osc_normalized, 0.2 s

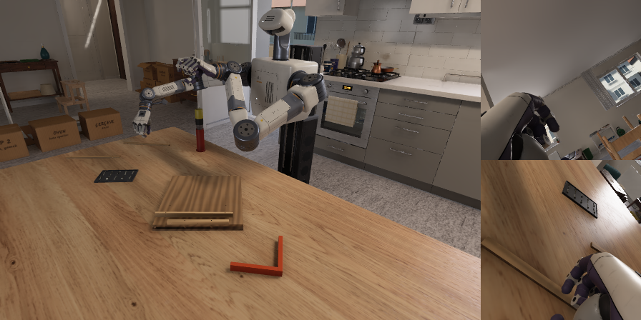R 573 -429 32, 0 0 -100, 65 76 0, 15, tips 17 26 106, 17 68 108, 6 44 74, -10 40 66, -21 39 60. L 508 -73 382, 86 -9 -50, -51 0 -86, 20, tips 17 -22 107, 17 -71 107, 6 -44 74, -10 -40 66, -22 -39 59. Base. Camera 963 996 564, -52 -74 -43, -82 57 1

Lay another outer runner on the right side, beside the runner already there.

[0.088, 0.087, -0.119, 0.000, 0.000, 0.000, 0.68, 0.000, 0.000, 0.000, 0.000, 0.000, 0.000, 0.000, 0.000, 0.000, 0.000, 0.000, 0.000, 0.000, 0.000, 0.000, 0.000, 0.000, 0.000, 0.000, 0.000, 0.000, 0.59, 0.000, 0.000, 0.000, 0.000, 0.000, 0.000, 0.000, 0.000, 0.000, 0.000, 0.000, 0.000, 0.000, 0.000, 0.000, 0.000, 0.000, 0.000]
